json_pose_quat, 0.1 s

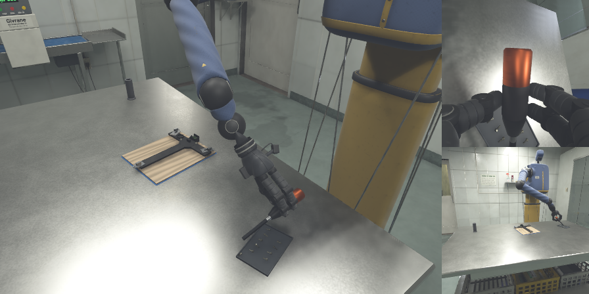R 576 123 87, -23 62 -75, 25 78 57, 29, tips 0 -27 176, 15 25 178, -15 25 178. Base. Camera 1064 524 669, -48 -69 -54, -82 57 0
{"arm": {"position": [0.576, 0.123, 0.087], "rotation": [0.151, -0.080, -0.932, -0.320], "gripper": 0.029, "thumb": [0.000, -0.027, 0.176], "index": [0.015, 0.025, 0.178], "middle": [-0.015, 0.025, 0.178]}, "base": [0.000, 0.000, 0.000]}

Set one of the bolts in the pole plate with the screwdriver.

{"arm": {"position": [0.584, 0.130, 0.092], "rotation": [0.178, -0.088, -0.906, -0.373], "gripper": 0.015, "thumb": [0.000, -0.006, 0.168], "index": [0.015, 0.009, 0.173], "middle": [-0.015, 0.010, 0.174]}}
